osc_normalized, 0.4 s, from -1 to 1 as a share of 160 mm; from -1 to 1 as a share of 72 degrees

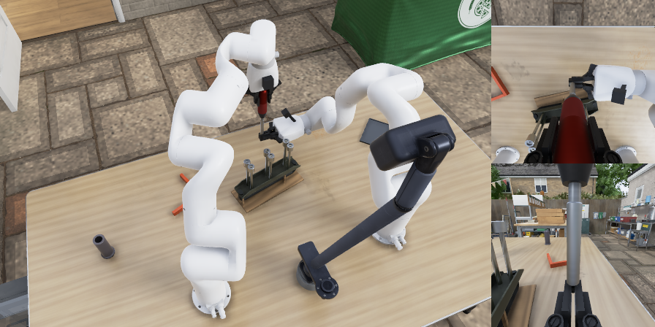R 531 -49 130, 0 100 0, 100 0 0, 4. L 533 -36 333, -1 0 -100, 0 -100 0, 34. Camera -383 346 1256, 57 -19 -80, -35 -94 -2

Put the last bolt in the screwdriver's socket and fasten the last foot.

[0.000, 0.000, 0.000, 0.000, 0.000, 0.000, 0.88, -0.040, 0.038, 0.048, 0.000, 0.000, 0.000, 1.00]
